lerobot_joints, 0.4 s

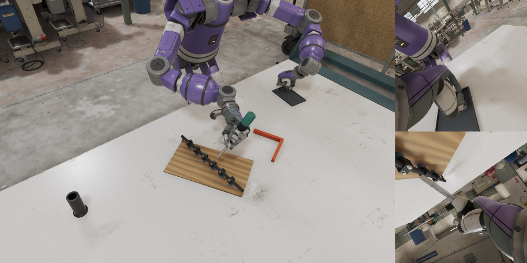R joints 84 50 -66 92 -20 -62 -22, 685 -385 960, 52 -84 19, 82 42 -39, 0, tips 35 64 103, 20 38 68, 6 37 67, -9 35 60. L joints 98 49 -91 94 104 -97 -128, 378 230 761, -3 0 -100, 99 13 -3, 0, tips 18 -39 104, 19 -54 106, 6 -43 71, -10 -41 63. Torso joints 371. Base. Camera 1149 -800 1596, -61 39 -69, 53 85 1
{"right_j1.pos": 83.9, "right_j2.pos": 50.2, "right_j3.pos": -65.8, "right_j4.pos": 92.2, "right_j5.pos": -19.9, "right_j6.pos": -62.1, "right_j7.pos": -22.2, "right_grip.pos": 0, "right_thumb_x.pos": 35.2, "right_thumb_y.pos": 63.9, "right_thumb_z.pos": 102.6, "right_index_x.pos": 20.0, "right_index_y.pos": 37.6, "right_index_z.pos": 67.6, "right_middle_x.pos": 5.8, "right_middle_y.pos": 36.6, "right_middle_z.pos": 67.2, "right_ring_x.pos": -9.3, "right_ring_y.pos": 34.5, "right_ring_z.pos": 60.3, "left_j1.pos": 97.7, "left_j2.pos": 49.5, "left_j3.pos": -91.0, "left_j4.pos": 94.3, "left_j5.pos": 104.1, "left_j6.pos": -96.7, "left_j7.pos": -127.8, "left_grip.pos": 0, "left_thumb_x.pos": 17.9, "left_thumb_y.pos": -38.8, "left_thumb_z.pos": 104.2, "left_index_x.pos": 19.3, "left_index_y.pos": -54.1, "left_index_z.pos": 105.6, "left_middle_x.pos": 6.4, "left_middle_y.pos": -43.5, "left_middle_z.pos": 70.9, "left_ring_x.pos": -10.0, "left_ring_y.pos": -40.5, "left_ring_z.pos": 62.9, "t1.pos": 371.5, "forward.pos": 0.0, "left.pos": 0.0, "turn_left.pos": 0.0}

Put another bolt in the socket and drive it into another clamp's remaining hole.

{"right_j1.pos": 83.9, "right_j2.pos": 50.3, "right_j3.pos": -65.7, "right_j4.pos": 92.3, "right_j5.pos": -19.5, "right_j6.pos": -62.1, "right_j7.pos": -22.3, "right_grip.pos": 0, "right_thumb_x.pos": 34.2, "right_thumb_y.pos": 64.5, "right_thumb_z.pos": 102.0, "right_index_x.pos": 20.8, "right_index_y.pos": 46.1, "right_index_z.pos": 57.0, "right_middle_x.pos": 6.2, "right_middle_y.pos": 44.6, "right_middle_z.pos": 60.2, "right_ring_x.pos": -9.6, "right_ring_y.pos": 44.6, "right_ring_z.pos": 53.4, "left_j1.pos": 97.7, "left_j2.pos": 48.5, "left_j3.pos": -90.8, "left_j4.pos": 92.6, "left_j5.pos": 104.0, "left_j6.pos": -97.0, "left_j7.pos": -128.6, "left_grip.pos": 0, "left_thumb_x.pos": 17.9, "left_thumb_y.pos": -36.2, "left_thumb_z.pos": 106.1, "left_index_x.pos": 18.3, "left_index_y.pos": -58.0, "left_index_z.pos": 107.6, "left_middle_x.pos": 6.4, "left_middle_y.pos": -44.0, "left_middle_z.pos": 72.5, "left_ring_x.pos": -10.0, "left_ring_y.pos": -40.5, "left_ring_z.pos": 66.6, "t1.pos": 371.5, "forward.pos": 0.1, "left.pos": 0.2, "turn_left.pos": 0.0}
